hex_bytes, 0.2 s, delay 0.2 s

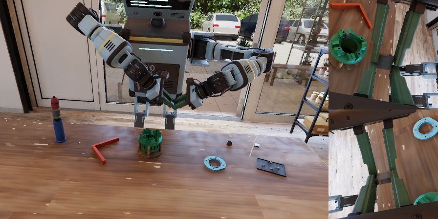R 46 374 845, 68 70 22, -3 33 -94, 24. L 70 386 848, -74 61 28, 7 -35 94, 22. Base. Camera 609, 2 44 90, 100 -5 0

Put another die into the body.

800800800800800800FE1800800800800800800AB1800800800
